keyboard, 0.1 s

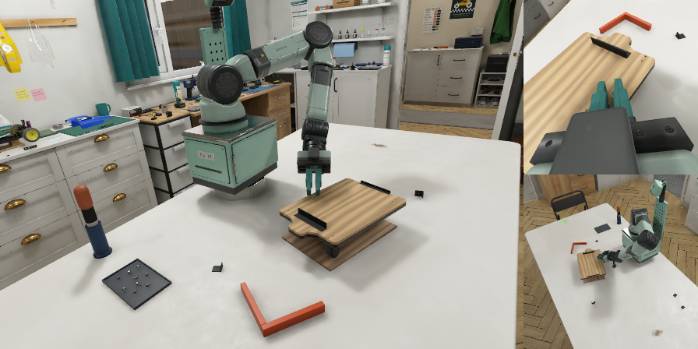R 110 406 775, -15 47 -87, -98 0 17, 13. Camera 517, -3 41 91, 100 8 0

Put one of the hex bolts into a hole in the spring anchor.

> w1 k3 j1
